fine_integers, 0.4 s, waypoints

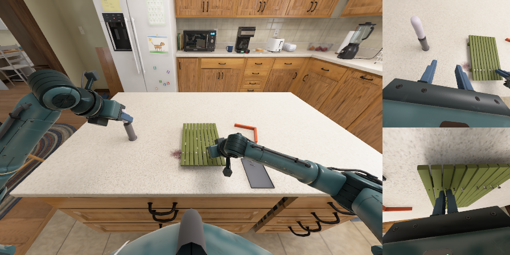R 510 -108 59, 57 15 -81, -27 96 -1, 6. L 491 246 262, 64 -11 -76, -17 -98 0, 45. Base. Head 0 39. Camera 115 0 523, 78 0 -63, 0 -100 0
50996,-10811,5886,-3453,24894,939,612,49074,24619,26176,28883,-2552,10563,4503,0,0,0,13,6786

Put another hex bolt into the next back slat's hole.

50989,-10809,5646,-3450,24897,939,383,49051,24603,26196,28882,-2552,10563,4503,-2,8,0,-12,6786
